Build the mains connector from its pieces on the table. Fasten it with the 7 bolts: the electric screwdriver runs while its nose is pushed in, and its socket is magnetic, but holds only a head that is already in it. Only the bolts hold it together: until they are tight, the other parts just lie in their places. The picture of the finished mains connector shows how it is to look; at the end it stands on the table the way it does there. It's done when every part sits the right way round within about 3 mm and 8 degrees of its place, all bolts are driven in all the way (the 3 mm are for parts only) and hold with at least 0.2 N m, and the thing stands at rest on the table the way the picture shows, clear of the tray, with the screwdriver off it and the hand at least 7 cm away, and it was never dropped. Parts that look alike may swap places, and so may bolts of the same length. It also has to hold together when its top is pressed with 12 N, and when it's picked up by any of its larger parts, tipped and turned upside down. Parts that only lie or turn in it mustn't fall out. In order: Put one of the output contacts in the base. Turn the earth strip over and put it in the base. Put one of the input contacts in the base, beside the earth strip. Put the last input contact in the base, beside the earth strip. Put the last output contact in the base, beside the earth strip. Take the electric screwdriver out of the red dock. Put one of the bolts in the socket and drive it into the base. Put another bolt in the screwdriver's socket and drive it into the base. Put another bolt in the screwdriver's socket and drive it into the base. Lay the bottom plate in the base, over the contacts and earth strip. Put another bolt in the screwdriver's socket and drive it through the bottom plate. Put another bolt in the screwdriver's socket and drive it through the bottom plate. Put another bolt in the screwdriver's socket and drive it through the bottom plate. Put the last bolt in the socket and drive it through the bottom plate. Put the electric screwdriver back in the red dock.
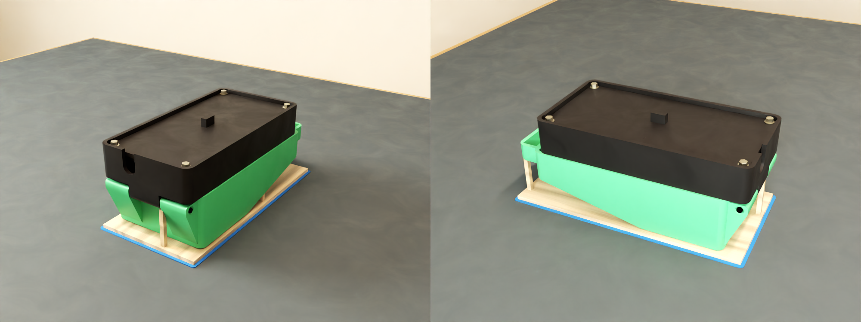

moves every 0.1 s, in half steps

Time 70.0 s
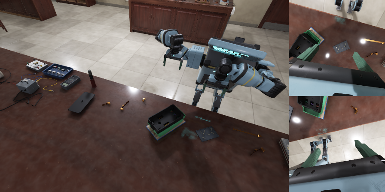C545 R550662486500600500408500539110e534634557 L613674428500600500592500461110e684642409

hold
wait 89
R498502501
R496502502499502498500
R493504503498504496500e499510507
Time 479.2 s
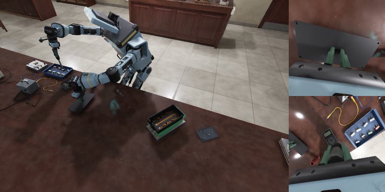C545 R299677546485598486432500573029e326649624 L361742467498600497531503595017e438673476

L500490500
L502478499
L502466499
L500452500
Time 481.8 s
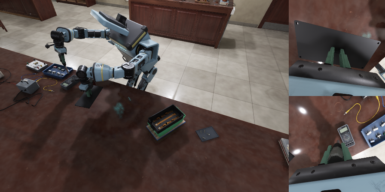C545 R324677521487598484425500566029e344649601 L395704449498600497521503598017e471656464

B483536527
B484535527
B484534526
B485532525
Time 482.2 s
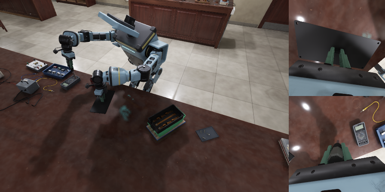C545 R347677502488598484419500559029e360649584 L423704436498600497513503599017e498656458

B487529522
B489525519
B491520516
B493516513
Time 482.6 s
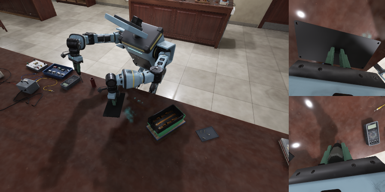C545 R365677490489598483416500554029e372649573 L445704429498600497507503600017e518656455

B495511508
B497505504
B499503502
B500505504
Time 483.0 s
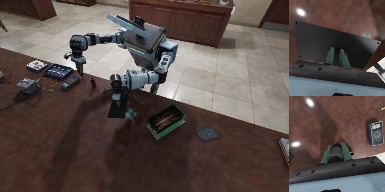C545 R370677487489598483415500553029e376649570 L451704427499600497505503600017e524656455

B499511508
B497517512
B496522515
B496526518
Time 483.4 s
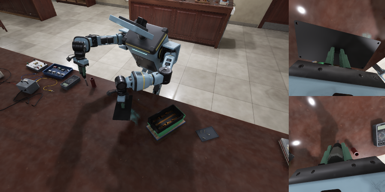C545 R379677479490598482413500550029e383649562 L462704422499600497502503600017e534656452

B495529521
B495532523
B494534525
B494535526
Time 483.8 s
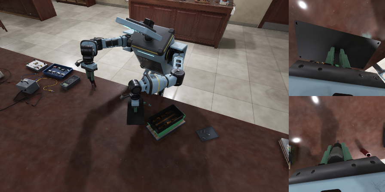C545 R399677464491598482410500544029e397649547 L485704413499600497495503600017e555656448

B494536526
B494536526
B494535525
B494533524
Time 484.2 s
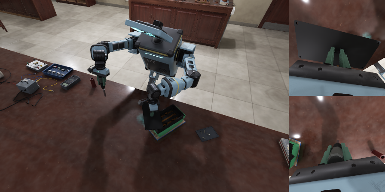C545 R423677449493598481407500537029e414649531 L513704404499600497487503599017e580656445

B495531522
B495528520
B496524517
B497519514
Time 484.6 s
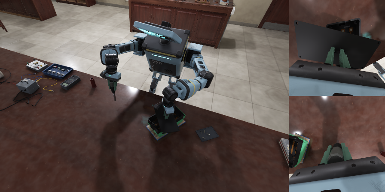C545 R443677438494598481405500531029e429649520 L536704399499600497481503598017e600656444

B498514511
B499509507
B499504503
hold
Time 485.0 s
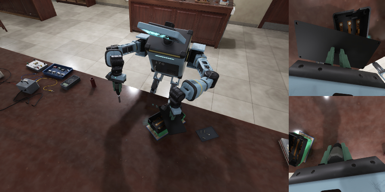C545 R451677434494598480404500529029e435649516 L544704398499600497479503598017e607656444

hold
hold
hold
hold
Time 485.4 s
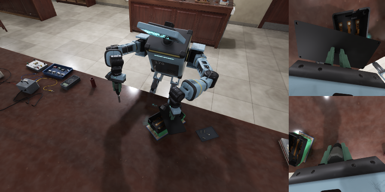C545 R450677435494598480404500529029e435649516 L544704398500600497479503598017e607656444

hold
hold
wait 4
L501498502500498500500
L502498504500492500500
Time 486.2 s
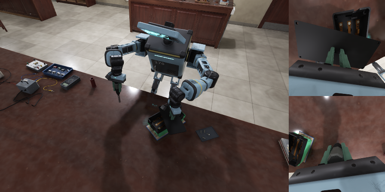C545 R450677435494598480404500529029e435649516 L544704398500600497478503598017e607656444

L503498507500482500500
L507500517501466502500
L510500524501450502500
L512502528503444501500
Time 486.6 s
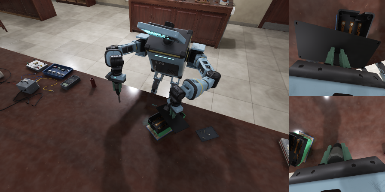C545 R450677435494598480404500529029e435649516 L545704401500600497455503589017e611656444

L512502528503442501500
L511504530501440502500
L511502530501438502500
L512502530503440501500
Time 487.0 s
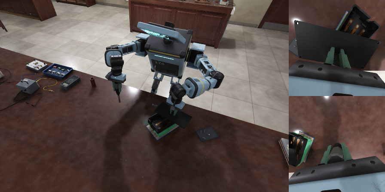C545 R450677435494598480404500529029e435649516 L548705408500600498417501556017e616657444

L512502528503440501500
L511502526503442501500
L513502525502442499500
L513502527500440500500e521494504
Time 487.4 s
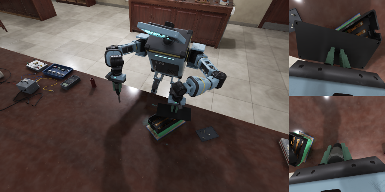C545 R450677435494598480404500529029e435649516 L551706414500600499401500514017e621657445

L512504528500438500500
L512502528503438501500
L512504528503442501500
L512502528502442499500
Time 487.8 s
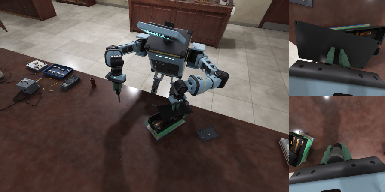C545 R450677435494598480404500529029e435649516 L553707420500600499405500469017e625657446

L511502526502446499500
L509500520500460500500
L505500513500474500500
hold
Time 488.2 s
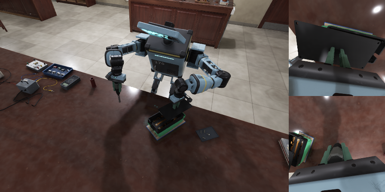C545 R450677435494598480404500529029e435649516 L555707424500600500417500444017e628657446

hold
L500500500500500500500
hold
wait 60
L495498498
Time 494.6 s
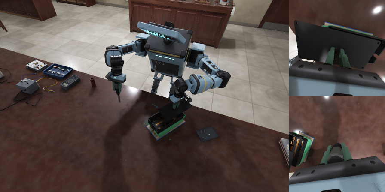C545 R450677435494598480404500529029e435649516 L555708424500600500417500444017e628658446

L486498493
L473500481
L457500470e452492490
Re500500500 L449502465
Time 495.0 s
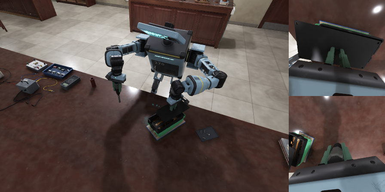C545 R450678435495598481404500529029e435649516 L548708419501600500417501444017e622657445

L448504463498498501500
L454508467
L469524478
L482530488
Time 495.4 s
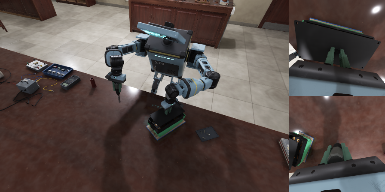C545 R450677435494598480404500529029e435649516 L539711413500600500417500444017e610657444

L492538497
L498534501
L501524502
L503514501
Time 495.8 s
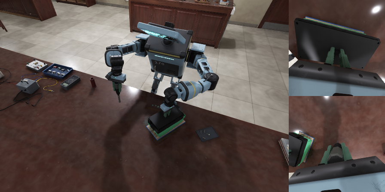C545 R450677435494598480404500529029e435649516 L538718413500600499417500444017e609661443

hold
L500500500
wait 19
L500500500
L502504499
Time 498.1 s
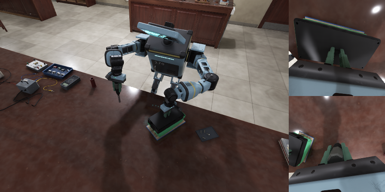C545 R450677435494598480404500529029e435649516 L539719413500600499417500444017e609661443

L500508500
L500508500
L501510502500500500500
L501514502
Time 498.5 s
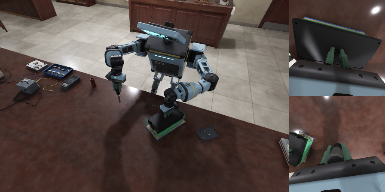C545 R450677435494598480404500529029e435649516 L539720413500600499417499444017e609662443

L500514500
L500498500500500500500
hold
hold
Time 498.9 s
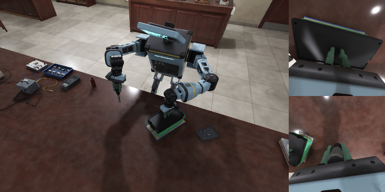C545 R450677435494598480404500529029e435649516 L539720413500600499417499444017e609662443

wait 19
L501500502
hold
hold
L498500501
hold
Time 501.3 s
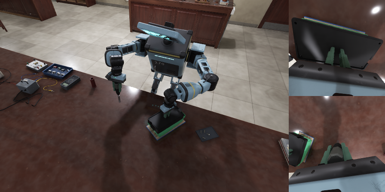C545 R450677435494598480404500529029e435649516 L539720413500600499417499444017e609662443

hold
L501500502
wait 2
L500500500500500500500
hold
L500502500
L500504500
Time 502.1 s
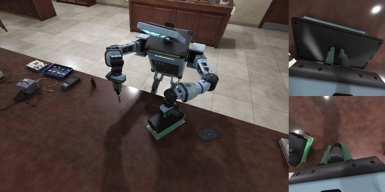C545 R450677435494598480404500529029e435649516 L538721413500600499417500444017e609662443

L499508498
L499510498
L499508498
hold
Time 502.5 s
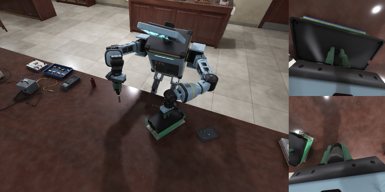C545 R450677435494598480404500529029e435649516 L538722413500600499417500444017e609663443

hold
L500504500
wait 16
L500506500500500500515
hold
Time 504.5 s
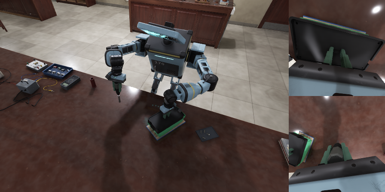C545 R450677435494598480404500529029e435649516 L538722413500600499417499444030e609663443

L500504500
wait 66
L503500501
L503494501
L501478502
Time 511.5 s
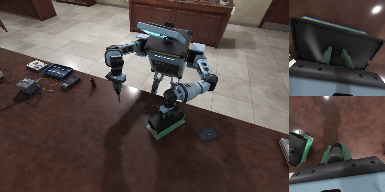C545 R450677435494598480404500529029e435649516 L538722413500600499417500444032e609663443

L498458501500500500477
L500442500500502500500
L504430498500506500500
L514440496500518500500
